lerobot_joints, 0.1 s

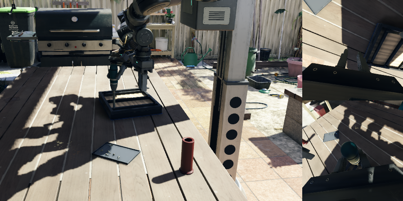R joints 64 8 -101 97 -18 -39 -97, 489 154 195, 40 67 -63, 86 -50 2, 36. L joints 85 44 -113 129 -71 -19 7, 367 280 182, 0 0 -100, 25 -97 0, 28. Torso joints 858. Base. Camera 453 1439 543, -10 -93 -34, -99 10 2
{"right_j1.pos": 64.2, "right_j2.pos": 7.6, "right_j3.pos": -100.6, "right_j4.pos": 96.5, "right_j5.pos": -18.3, "right_j6.pos": -38.9, "right_j7.pos": -96.8, "right_grip.pos": 33, "left_j1.pos": 84.9, "left_j2.pos": 43.6, "left_j3.pos": -113.3, "left_j4.pos": 128.7, "left_j5.pos": -70.7, "left_j6.pos": -19.1, "left_j7.pos": 7.0, "left_grip.pos": 26, "t1.pos": 858.4, "forward.pos": 0.0, "left.pos": 0.0, "turn_left.pos": 0.0}

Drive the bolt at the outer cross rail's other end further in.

{"right_j1.pos": 64.8, "right_j2.pos": 7.7, "right_j3.pos": -99.8, "right_j4.pos": 97.8, "right_j5.pos": -19.8, "right_j6.pos": -40.2, "right_j7.pos": -95.3, "right_grip.pos": 0, "left_j1.pos": 85.0, "left_j2.pos": 43.6, "left_j3.pos": -113.3, "left_j4.pos": 128.8, "left_j5.pos": -70.7, "left_j6.pos": -19.1, "left_j7.pos": 7.1, "left_grip.pos": 26, "t1.pos": 858.0, "forward.pos": 0.0, "left.pos": 0.0, "turn_left.pos": 0.0}
